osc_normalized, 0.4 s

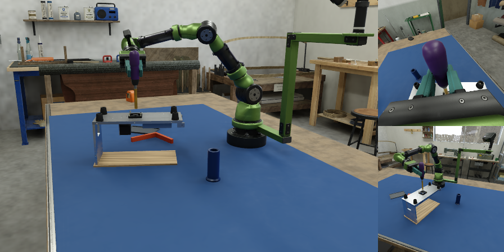R 488 29 325, 14 91 -38, 99 -16 0, 29. Camera 768 1223 473, -36 -89 -27, -93 38 1

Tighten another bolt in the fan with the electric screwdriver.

[0.143, 0.078, -0.012, 0.006, 0.005, -0.256, 1.00]
